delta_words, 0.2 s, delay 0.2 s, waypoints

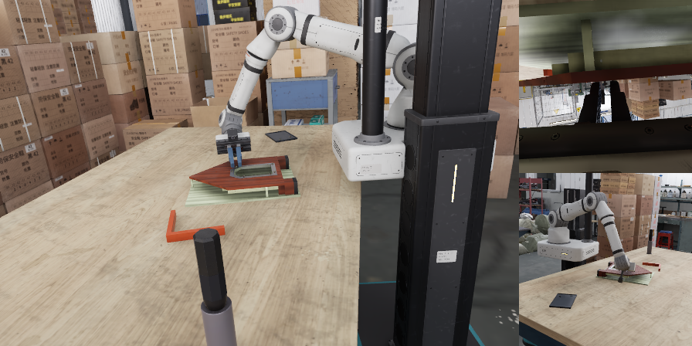R -103 369 1113, 10 40 -91, 99 0 11, 11. Base. Camera 427, -3 34 94, 100 8 0

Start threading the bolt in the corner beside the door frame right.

R up 5 near 1 tipaway 0 B500500501
